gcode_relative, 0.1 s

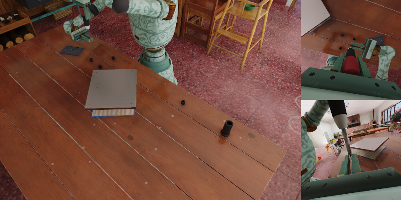R 504 -23 175, -26 97 -4, 97 26 0, 9. L 503 -13 339, 0 0 -100, 25 -97 0, 37. Base. Camera 897 1237 972, -38 -55 -74, -82 57 -1

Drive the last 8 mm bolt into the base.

T1 G91 G1 X0.0 Y0.0 Z0.0 A0.0 B0.0 C0.0 S9.3
T2 G91 G1 X0.0 Y0.0 Z0.0 A0.0 B0.0 C0.0 S0.0
